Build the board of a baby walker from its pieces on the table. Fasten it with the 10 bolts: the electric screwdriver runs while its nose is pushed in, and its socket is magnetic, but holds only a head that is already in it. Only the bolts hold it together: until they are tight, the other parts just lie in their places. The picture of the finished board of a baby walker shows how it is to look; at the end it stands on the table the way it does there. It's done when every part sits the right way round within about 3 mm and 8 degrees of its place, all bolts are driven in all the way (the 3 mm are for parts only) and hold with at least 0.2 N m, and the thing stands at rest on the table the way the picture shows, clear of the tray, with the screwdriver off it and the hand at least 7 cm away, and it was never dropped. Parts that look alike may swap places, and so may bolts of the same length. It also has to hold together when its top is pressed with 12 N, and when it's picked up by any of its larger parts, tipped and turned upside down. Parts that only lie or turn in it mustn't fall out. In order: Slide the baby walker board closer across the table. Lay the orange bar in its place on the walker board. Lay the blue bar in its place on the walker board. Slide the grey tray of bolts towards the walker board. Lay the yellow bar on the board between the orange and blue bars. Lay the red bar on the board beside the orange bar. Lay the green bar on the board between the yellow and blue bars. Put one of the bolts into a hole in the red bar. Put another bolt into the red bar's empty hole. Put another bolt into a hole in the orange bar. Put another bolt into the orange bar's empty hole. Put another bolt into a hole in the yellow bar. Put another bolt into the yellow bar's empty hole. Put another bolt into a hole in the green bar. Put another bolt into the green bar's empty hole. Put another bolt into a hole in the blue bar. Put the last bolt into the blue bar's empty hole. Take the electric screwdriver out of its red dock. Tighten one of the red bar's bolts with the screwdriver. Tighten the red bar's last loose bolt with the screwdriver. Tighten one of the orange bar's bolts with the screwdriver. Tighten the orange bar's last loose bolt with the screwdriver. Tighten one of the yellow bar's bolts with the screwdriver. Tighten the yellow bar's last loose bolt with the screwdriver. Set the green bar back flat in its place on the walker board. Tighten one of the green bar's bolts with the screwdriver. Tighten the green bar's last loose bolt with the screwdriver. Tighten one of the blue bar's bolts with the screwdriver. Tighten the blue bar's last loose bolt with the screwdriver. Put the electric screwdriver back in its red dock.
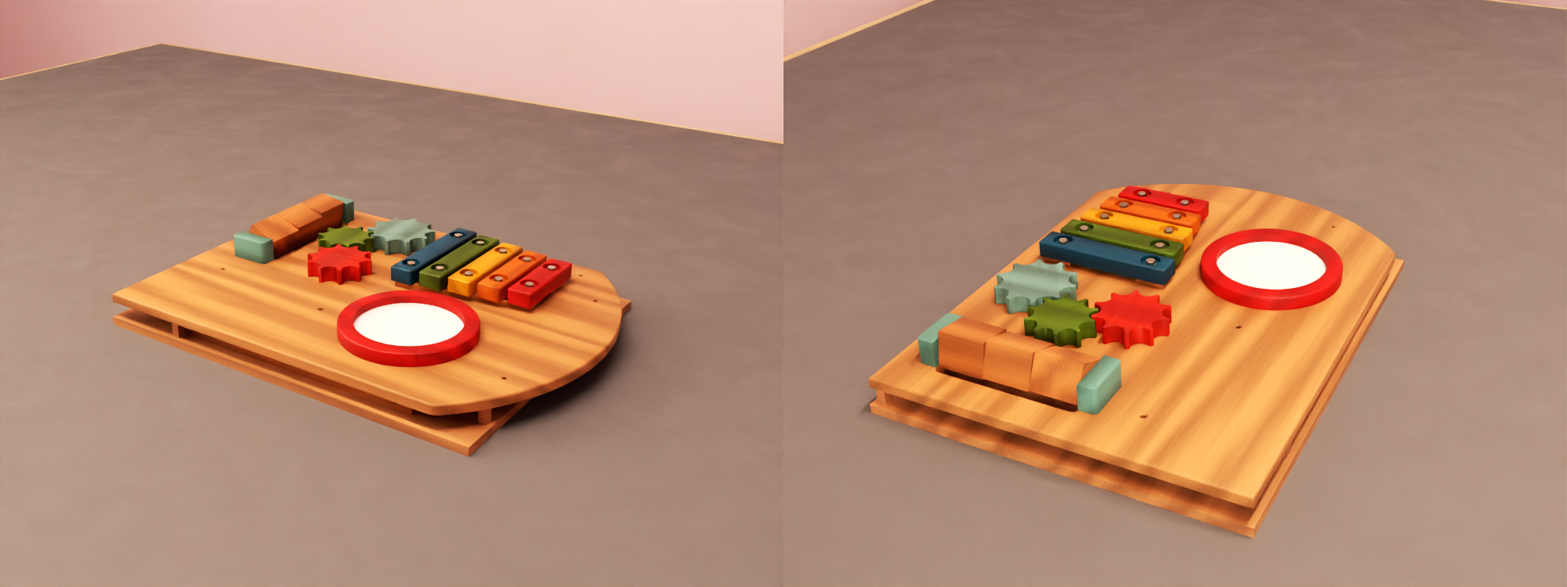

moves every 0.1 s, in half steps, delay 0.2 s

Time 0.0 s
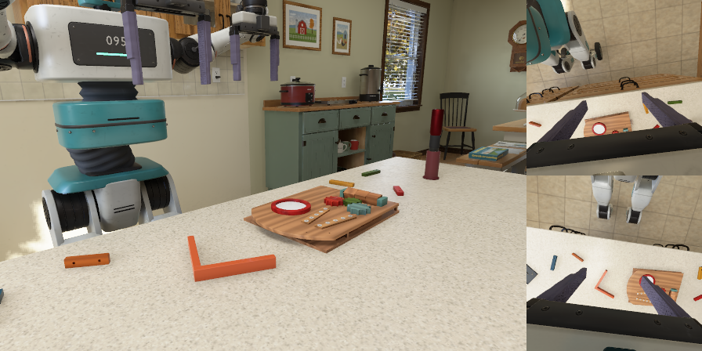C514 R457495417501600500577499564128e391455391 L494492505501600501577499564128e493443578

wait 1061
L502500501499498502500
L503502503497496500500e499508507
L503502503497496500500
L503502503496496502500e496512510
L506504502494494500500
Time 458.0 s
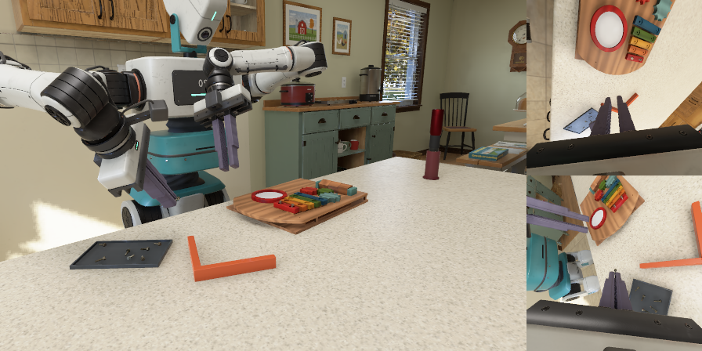C514 R455550404525573563523559422002e378494408 L480539425513583445588465469014e534478504

R537490509490458441500
R539492510490460441500e515516498
R539492510489462440500
R540490511487462438500
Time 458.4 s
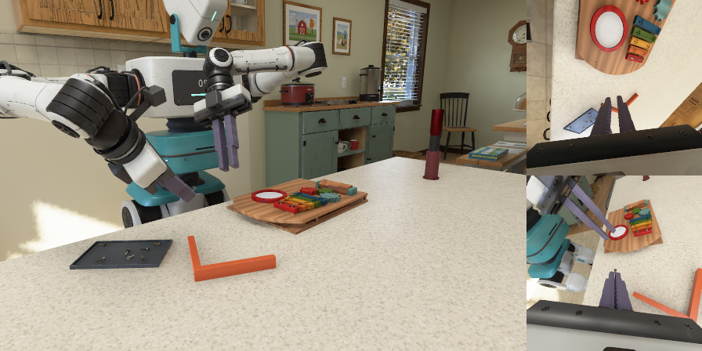C514 R465547406536563569572528437002e382498407 L480539424513583445588465469014e534478504

R541488514486464437500
R541488517485468439500
R543494530485472444500
R546502545487476451500
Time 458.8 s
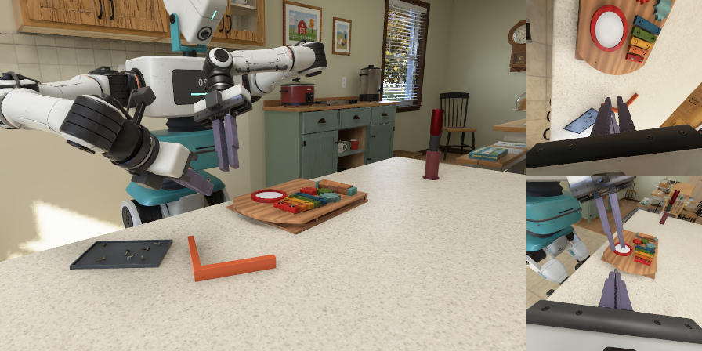C514 R474545410544552573589484457002e385504407 L480539425513583445588465469014e534478504

R542512550492486469500e503514500
R530516545496496489500
R518514531500500497500
R510510519
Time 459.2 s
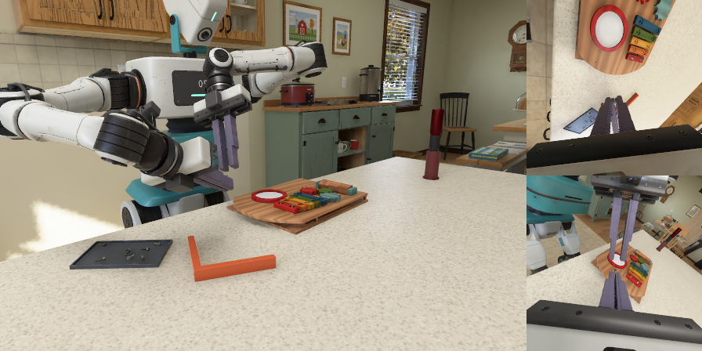C514 R482547419547547575588465467002e386507407 L480540425513583445588465469014e534479504

R505506507500500500500
R502500501
hold
hold
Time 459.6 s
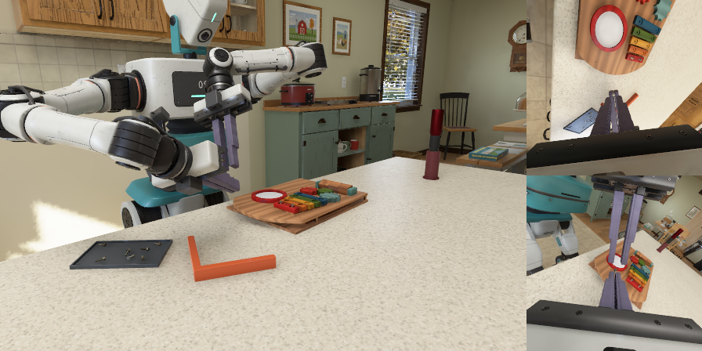C514 R483548422547547575588465467002e386508407 L480539424513583445588465469014e534478504

hold
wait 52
L500502500501500498503
L501508496
L502512491500500500497
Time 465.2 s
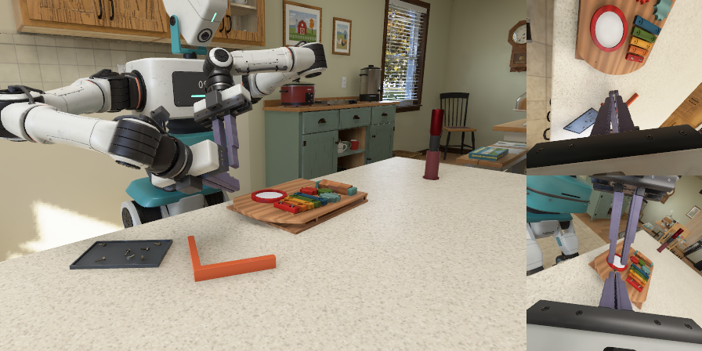C514 R483548422547547575588465467002e386508407 L480540425513583445588465468014e533478504

L504514490
L502514491
L501512493
L501508496
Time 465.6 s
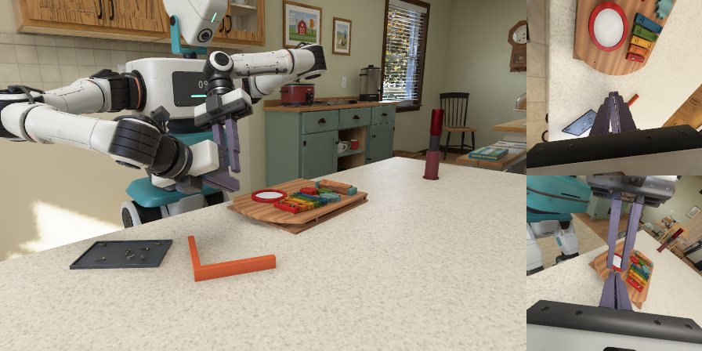C514 R483548422547547575588465467002e386508407 L481543422513583446588465468011e533480503

hold
hold
L501500498500500500497
L501500498500500500497
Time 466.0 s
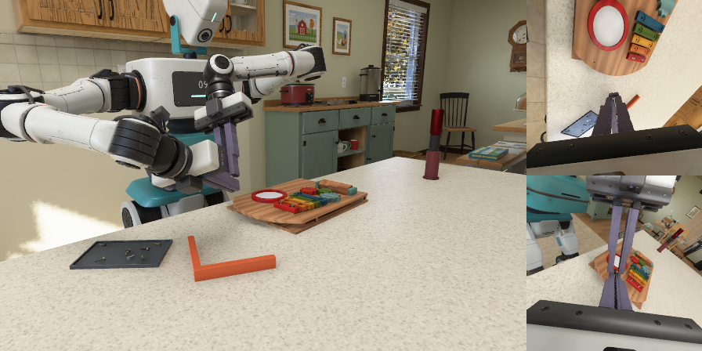C514 R483548422547547575588465467002e386508407 L481544422513583445588465468007e533481503

L500500500500500500497
hold
hold
L500500500500500500504
